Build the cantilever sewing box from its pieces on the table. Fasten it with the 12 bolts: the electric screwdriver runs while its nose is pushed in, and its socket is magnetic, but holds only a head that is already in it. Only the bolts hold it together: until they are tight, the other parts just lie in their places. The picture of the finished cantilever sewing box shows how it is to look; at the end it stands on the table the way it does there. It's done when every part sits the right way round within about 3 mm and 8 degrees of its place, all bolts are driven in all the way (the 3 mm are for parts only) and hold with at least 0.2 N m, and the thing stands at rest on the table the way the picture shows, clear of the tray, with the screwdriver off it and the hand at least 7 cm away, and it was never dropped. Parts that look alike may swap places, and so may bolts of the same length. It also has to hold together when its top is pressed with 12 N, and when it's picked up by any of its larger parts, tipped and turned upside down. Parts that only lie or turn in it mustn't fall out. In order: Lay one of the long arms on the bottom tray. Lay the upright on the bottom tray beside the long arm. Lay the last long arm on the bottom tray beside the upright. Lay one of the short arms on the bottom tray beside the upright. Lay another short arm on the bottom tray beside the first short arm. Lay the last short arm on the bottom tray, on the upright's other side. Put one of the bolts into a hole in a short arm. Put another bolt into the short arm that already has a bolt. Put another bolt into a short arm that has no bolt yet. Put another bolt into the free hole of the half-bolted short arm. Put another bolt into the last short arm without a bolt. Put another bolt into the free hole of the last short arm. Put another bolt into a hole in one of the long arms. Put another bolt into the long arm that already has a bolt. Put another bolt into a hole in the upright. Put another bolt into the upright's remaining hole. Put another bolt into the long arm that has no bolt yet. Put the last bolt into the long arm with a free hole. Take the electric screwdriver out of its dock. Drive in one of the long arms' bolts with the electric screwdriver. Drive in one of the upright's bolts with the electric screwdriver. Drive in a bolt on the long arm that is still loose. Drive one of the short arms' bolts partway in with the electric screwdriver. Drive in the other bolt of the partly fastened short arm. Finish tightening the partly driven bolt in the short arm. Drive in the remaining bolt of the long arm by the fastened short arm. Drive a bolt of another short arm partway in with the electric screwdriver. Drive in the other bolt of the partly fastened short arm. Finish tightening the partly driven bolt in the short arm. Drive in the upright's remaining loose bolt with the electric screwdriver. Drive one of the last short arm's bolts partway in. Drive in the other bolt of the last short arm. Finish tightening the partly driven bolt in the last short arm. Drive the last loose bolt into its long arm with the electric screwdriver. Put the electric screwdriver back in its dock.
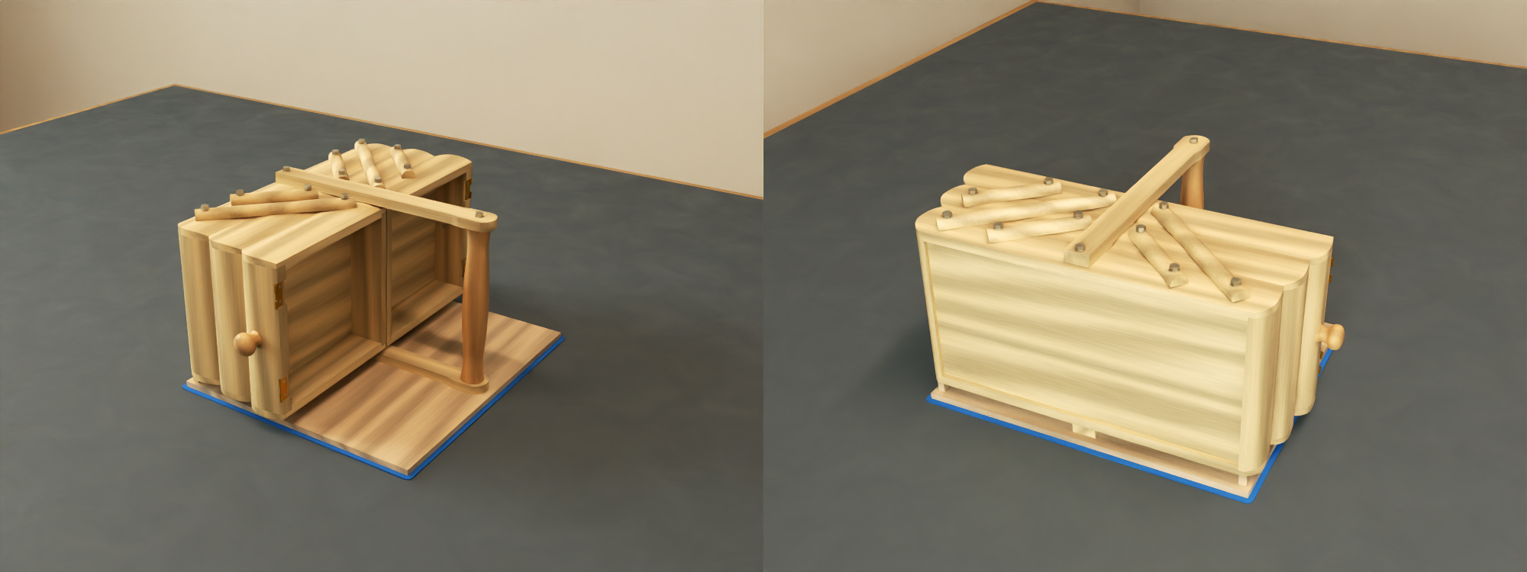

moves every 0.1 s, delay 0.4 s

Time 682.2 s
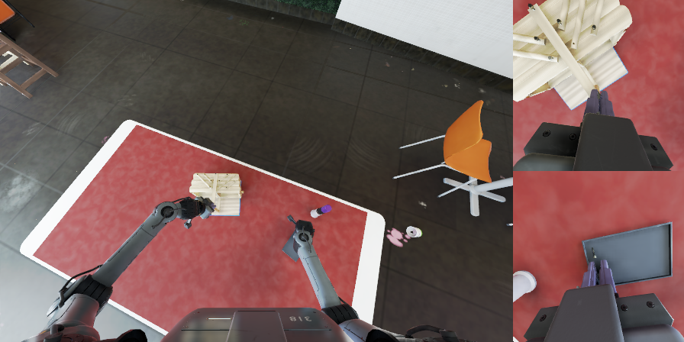C568 R562761256516598486438499421010e559649194 L442722288521595523573501431006e387633210 E500569

R501502499
hold
R501502499500500500497 L500501499499500500514
L500501499499500500507
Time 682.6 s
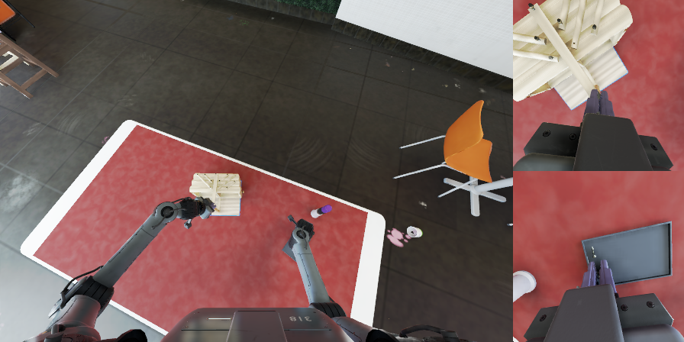C568 R562761256516598486438498421010e550649195 L442722288521595523573501431006e388634209 E500569

R501502499499500499497 L500501499500500500500
R501502499499500499497
R501502499500499500497
R500502499500499500497
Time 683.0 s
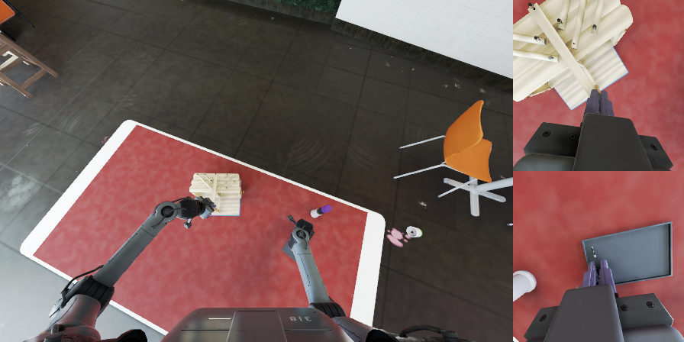C568 R562761256515598486438498421010e550649196 L442722288521595523573501431006e388634210 E500569

R500502498500500500500
hold
hold
L500500499
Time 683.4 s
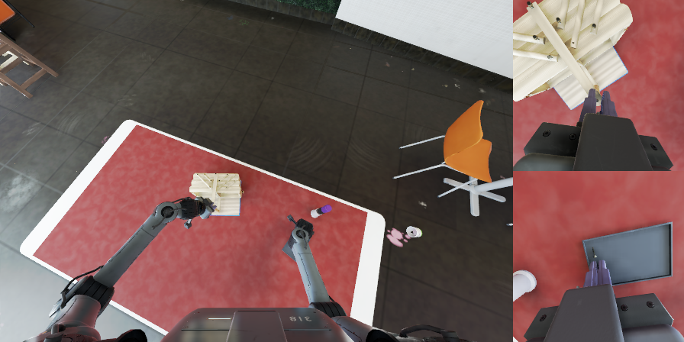C569 R562761256516598486439499421002e550649196 L442723288521595523573501431013e388634209 E500569

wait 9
R500496499501499500500 L501495500
R499489500504498500500 L502489501501501499500
R496479507511496502500 L506483503503504498500
R491471515519493503500 L512478505506507496500
R485467522526490503500e499484451 L519473507510511494500
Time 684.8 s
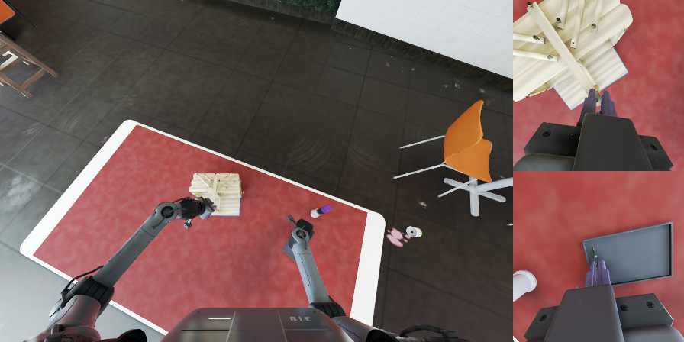C568 R562761256516598486439499421002e550649196 L442723288521595523573501431013e388634209 E500569

R477465527531488504500e506483453 L524469508512514493500
R473462530532487504500 L528467510514515492500
R471459531531488504500 L528466511515516491500
R470459531527488504500 L529467510515517491500
